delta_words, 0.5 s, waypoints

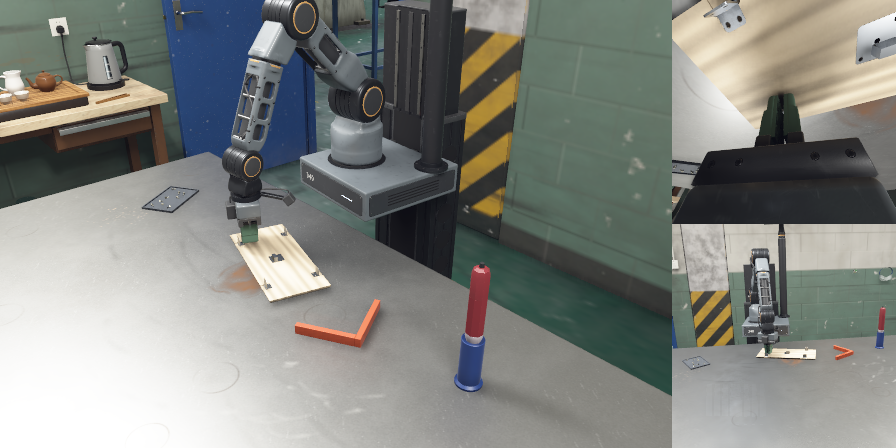R -218 686 1243, 0 100 0, 24 0 -97, 5. Base. Camera 1477, -1 47 88, 100 2 0

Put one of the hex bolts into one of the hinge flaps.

R left 1 near 1 open 1 B500500500
